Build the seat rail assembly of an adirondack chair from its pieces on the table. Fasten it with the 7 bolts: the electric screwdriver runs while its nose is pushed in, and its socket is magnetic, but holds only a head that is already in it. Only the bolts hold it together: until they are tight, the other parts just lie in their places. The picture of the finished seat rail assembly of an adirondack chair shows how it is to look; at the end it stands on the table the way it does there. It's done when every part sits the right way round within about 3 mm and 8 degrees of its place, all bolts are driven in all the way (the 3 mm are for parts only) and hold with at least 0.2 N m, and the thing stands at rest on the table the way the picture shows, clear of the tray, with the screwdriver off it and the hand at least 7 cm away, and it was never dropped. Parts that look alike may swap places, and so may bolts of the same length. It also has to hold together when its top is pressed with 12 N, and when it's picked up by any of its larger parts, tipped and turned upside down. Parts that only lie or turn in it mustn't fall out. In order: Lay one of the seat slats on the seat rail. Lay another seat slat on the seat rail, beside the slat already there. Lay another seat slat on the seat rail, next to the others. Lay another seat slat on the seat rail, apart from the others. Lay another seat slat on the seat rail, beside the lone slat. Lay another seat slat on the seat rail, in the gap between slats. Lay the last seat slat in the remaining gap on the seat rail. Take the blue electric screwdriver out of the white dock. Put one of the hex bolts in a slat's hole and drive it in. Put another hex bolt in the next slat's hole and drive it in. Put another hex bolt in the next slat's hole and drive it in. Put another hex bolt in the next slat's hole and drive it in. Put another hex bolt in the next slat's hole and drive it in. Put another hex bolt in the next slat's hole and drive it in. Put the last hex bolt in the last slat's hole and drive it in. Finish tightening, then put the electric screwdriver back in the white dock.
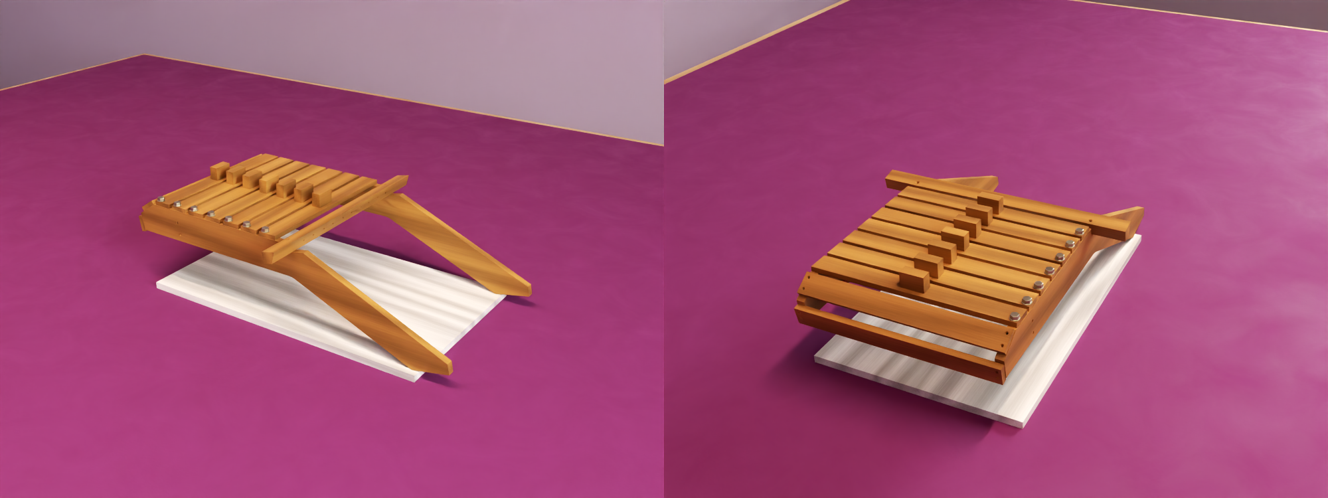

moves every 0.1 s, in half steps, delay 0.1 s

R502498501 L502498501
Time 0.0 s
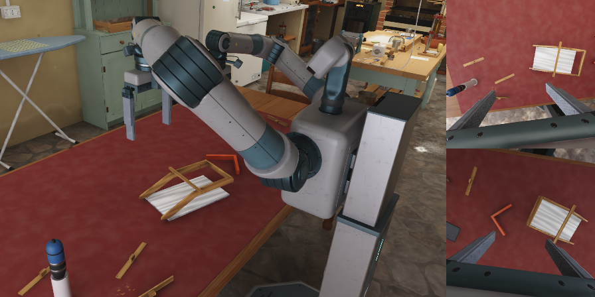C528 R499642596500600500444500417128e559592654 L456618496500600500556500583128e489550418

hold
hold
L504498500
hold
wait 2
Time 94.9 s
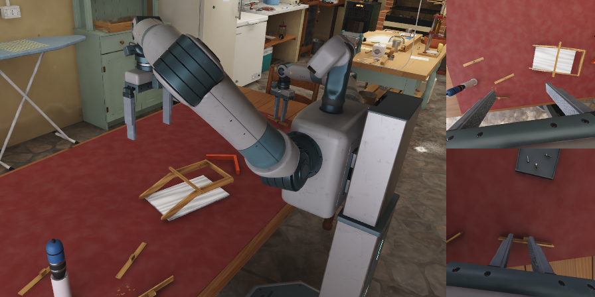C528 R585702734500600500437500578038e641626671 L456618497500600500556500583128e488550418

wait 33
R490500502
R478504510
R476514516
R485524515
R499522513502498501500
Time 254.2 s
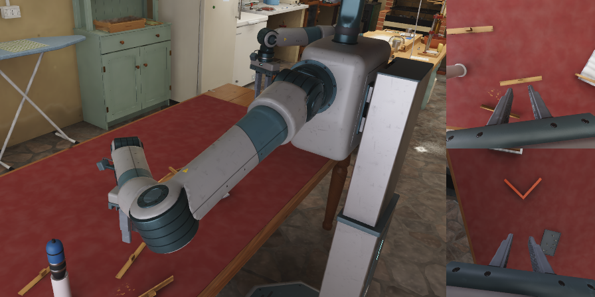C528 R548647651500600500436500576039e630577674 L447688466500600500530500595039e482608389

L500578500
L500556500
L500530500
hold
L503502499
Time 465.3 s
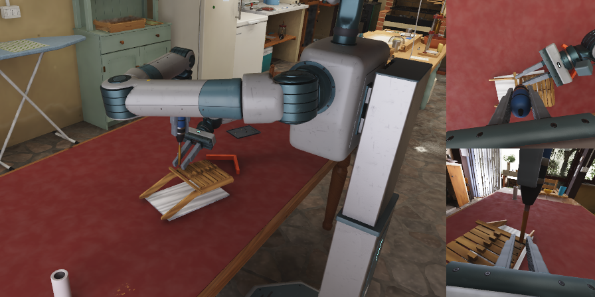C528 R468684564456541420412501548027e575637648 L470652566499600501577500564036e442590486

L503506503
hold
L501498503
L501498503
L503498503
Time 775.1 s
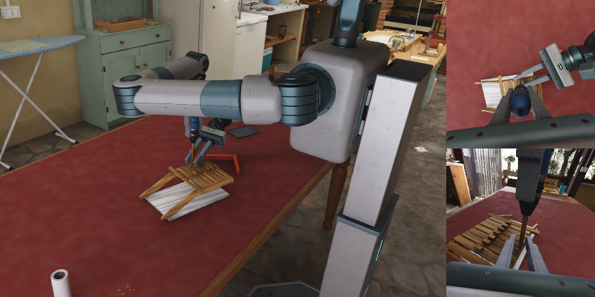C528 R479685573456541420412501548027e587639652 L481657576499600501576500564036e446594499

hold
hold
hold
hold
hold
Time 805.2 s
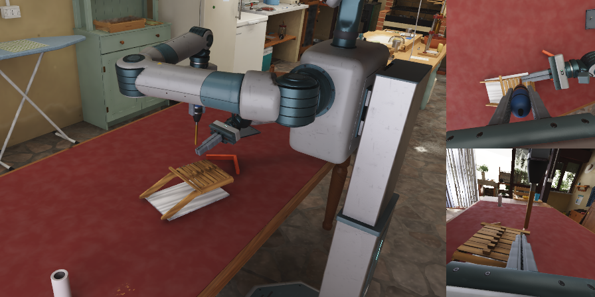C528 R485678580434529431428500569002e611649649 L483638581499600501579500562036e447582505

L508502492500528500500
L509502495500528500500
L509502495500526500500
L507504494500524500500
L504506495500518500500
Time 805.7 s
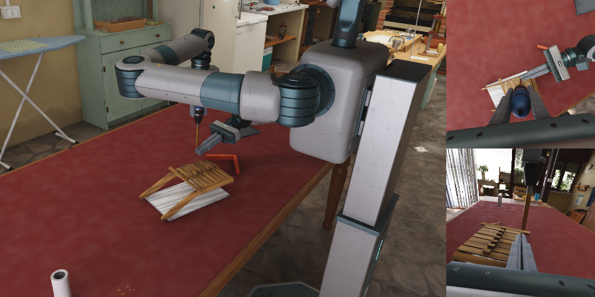C528 R485678580434529431428500569002e611649649 L485639580499600501589500545036e446583505

L504510495500514500500
hold
L503504497
hold
R501496498 L503498499
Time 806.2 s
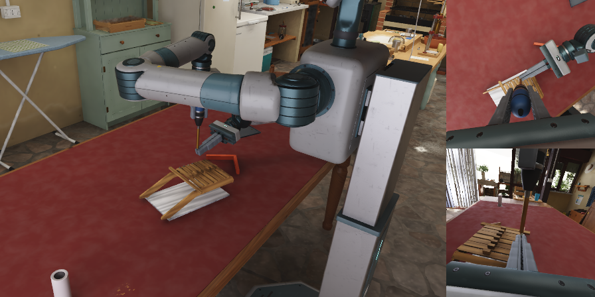C528 R485678580434529431428500569002e611649649 L485641580499600501593500536036e446584505

R501496498503500497500 L504498500
R502494496507500494500
R502494496514500488500 L503498499500504500500
R503496497520500483500 L501498498500510500500
R503496499522500479500 L499498497501522498500
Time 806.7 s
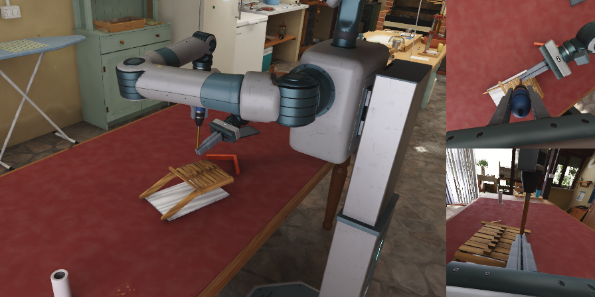C528 R485677580435535432428500569002e610646651 L486641580499600501594501535036e447584505

R503496499522500479500 L499498497501524498500
R503496499515500485500 L499498497503504499500
L499498497503478499500
L502498496503458499500e499498497
Re495496502 L502496496500456500500
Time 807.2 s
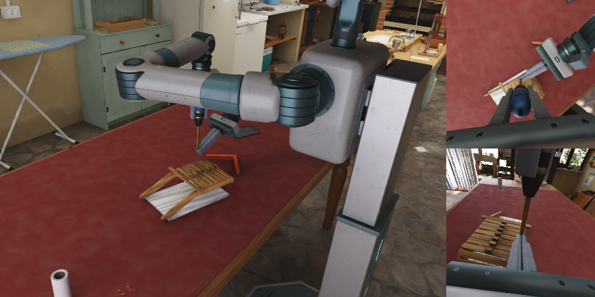C528 R485677581440551438428500569001e603637657 L485641580499600501594500533036e447584505

R501496498 L503498499502480501500
L503498499502506501500
L503500497502520501500
L502500496500518500500
hold
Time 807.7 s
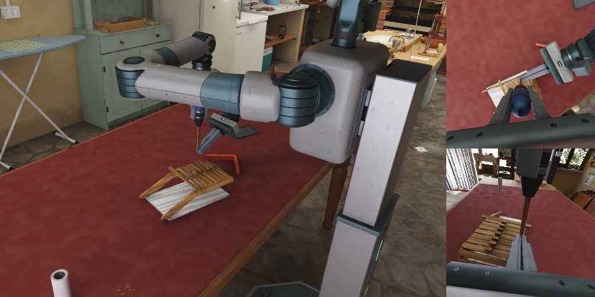C528 R485677581440551438428500569002e603636657 L485641580499600501592501540036e447583505

L501500498501506498500
hold
R501496498499500502500
hold
hold
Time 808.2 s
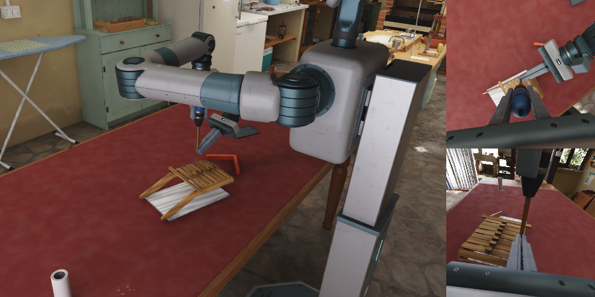C528 R485678581440551438428500569002e603636657 L485641580499600501593500536036e446583505

hold
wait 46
R500496496500500500525
hold
hold
hold
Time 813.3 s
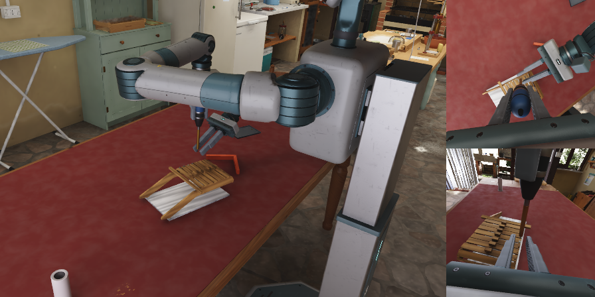C528 R485677581440550438428500569027e603636657 L485642580500600501593500536036e446584505

hold
R498504490497500503500
R490512483492500508500 L502496496
R484520476489500511500 L502502496500492500500
R480524474489500511500 L500512496500484500500
R483526480492502510500 L500522496500476500500
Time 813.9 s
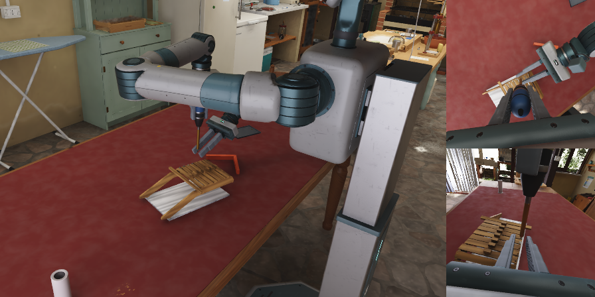C528 R484679579439546436428500569027e603639655 L485642580500600501593500537036e446584505

R488528486 L500526494500472500500
R495522491 L500528494502470501500
R500512496499500502500 L500528494502470501500
L499528493500470500500
L498526495500472500500
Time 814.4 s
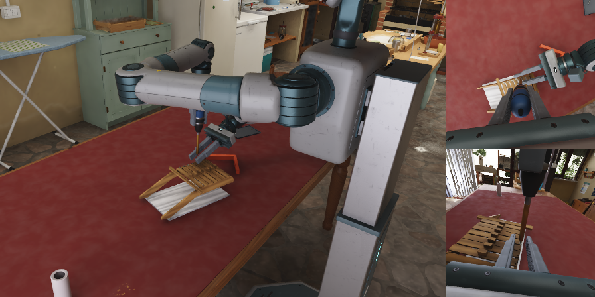C528 R481684576437541434428500569027e602645651 L485648580499600501584500554036e446588504

L497518497500480500500
hold
hold
hold
hold
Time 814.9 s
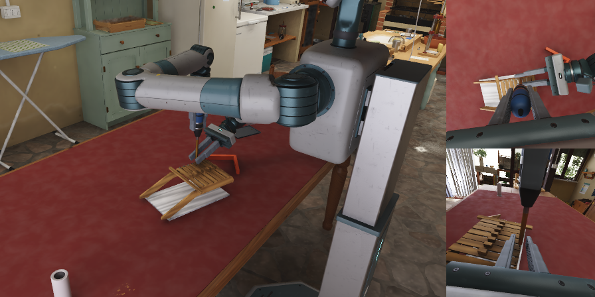C528 R481684576437541434428500569027e602645651 L485652579499600501577500564036e446590503

hold
hold
hold
hold
hold
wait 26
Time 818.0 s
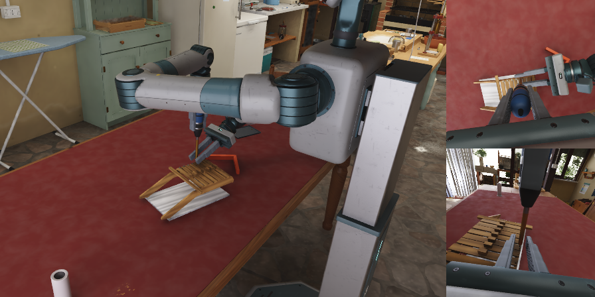C528 R481684576437541434428500569027e602645651 L485652579499600501577500564036e446590503

hold
hold
hold
hold
hold
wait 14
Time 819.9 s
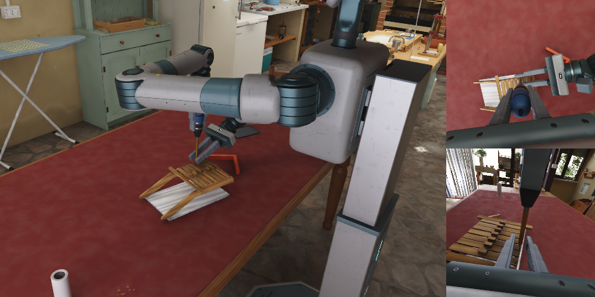C528 R481684576437541434428500569027e602645651 L485652579499600501577500564036e446590503

hold
hold
hold
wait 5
L503502499
L502506501
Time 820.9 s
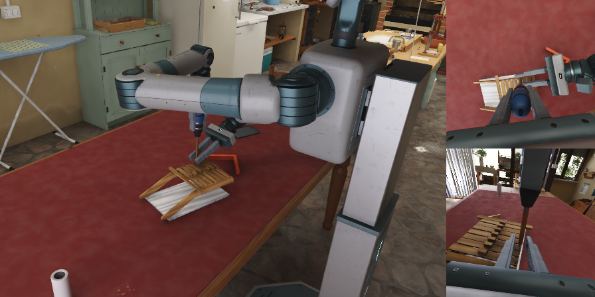C528 R481684576437541434428500569027e602645651 L485652579499600501577500564036e446590503

L502506501
hold
L501500498
L500498500
hold
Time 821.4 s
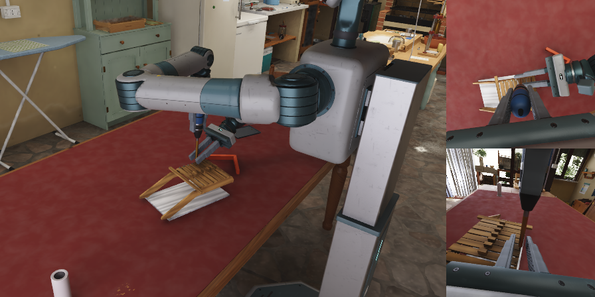C528 R481684576437541434428500569027e602645651 L485653580499600501577500564036e447591504

L503496499
L505496498
L505498493
L503498493
L499498491
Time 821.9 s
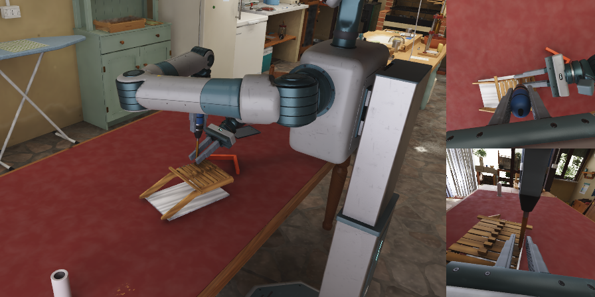C528 R481684576437541434428500569027e602645651 L485654580499600501577500564036e447592504

hold
L497496497
L498496499
L498496504
L503496503
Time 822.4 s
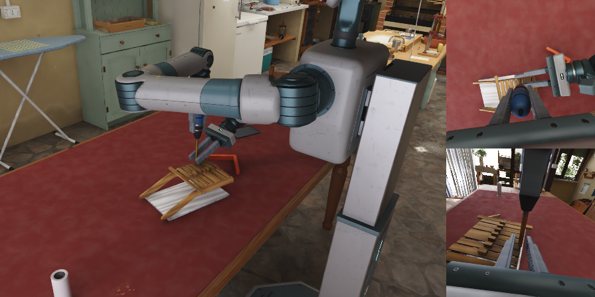C528 R481684576437541434428500569027e602645651 L484654579499600501577500564036e447592503

L505496504
L506496500
L506496496
L503496493
L501496492
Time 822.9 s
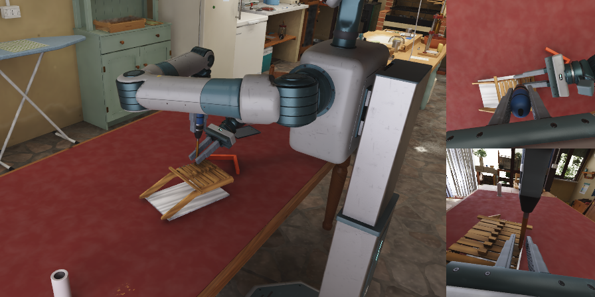C528 R481684576437541434428500569027e602645651 L485654580499600501577500564036e447592504

hold
L499498497
hold
hold
hold
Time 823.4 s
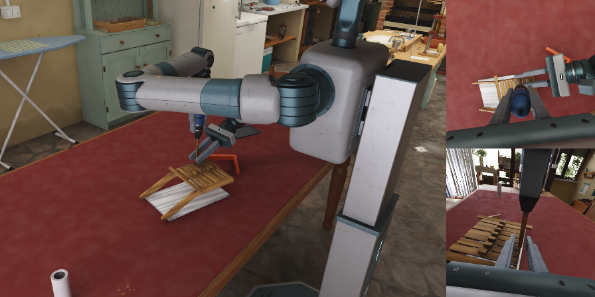C528 R481684576437541434428500569027e602645651 L485654580499600501577500564036e447592503

hold
hold
hold
hold
hold
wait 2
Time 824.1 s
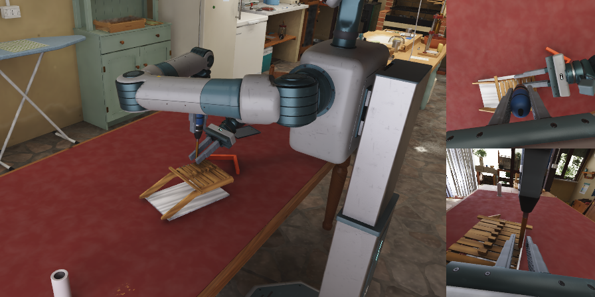C528 R481684576437541434428500569027e602645651 L485654580499600501577500564036e447592503

hold
hold
hold
hold
hold
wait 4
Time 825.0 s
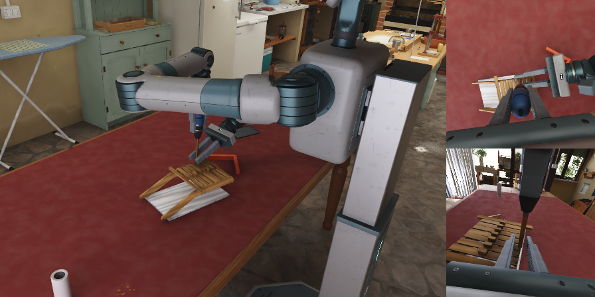C528 R481684576437541434428500569027e602645651 L485654580499600501577500564036e447592503

hold
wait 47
L502500496
hold
L500502496
hold
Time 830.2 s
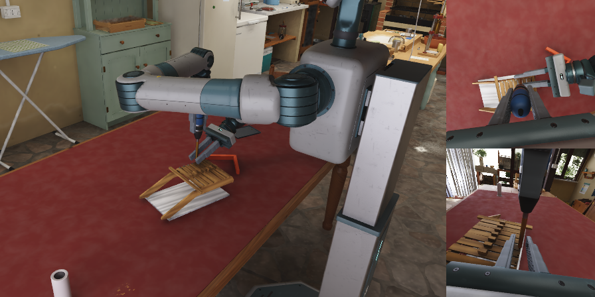C528 R481684576437541434428500569027e602645651 L485654580499600501577500564036e447592503

L499498497
hold
L500498496
hold
L502496494
